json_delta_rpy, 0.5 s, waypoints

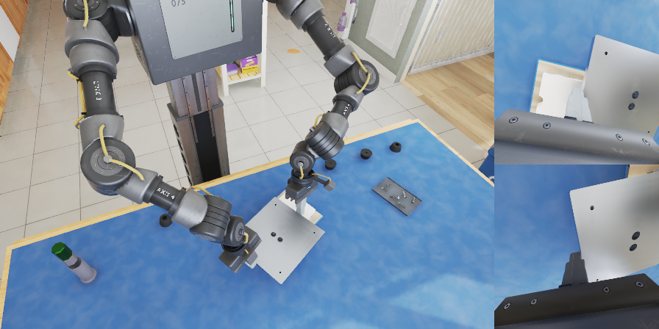R 584 -118 88, 13 25 -96, -36 92 19, 0. L 506 109 85, 25 -11 -96, 29 -94 18, 0. Base. Camera 900 -280 929, -59 30 -75, 47 88 -2

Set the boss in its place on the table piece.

{"right": {"position": {"x": -57.6, "y": 72.4, "z": 8.1}, "rotation": {"roll": 2.8, "pitch": 0.9, "yaw": 1.4}}, "left": {"position": {"x": -44.1, "y": 47.5, "z": 11.8}, "rotation": {"roll": -2.8, "pitch": -1.1, "yaw": -0.1}}}
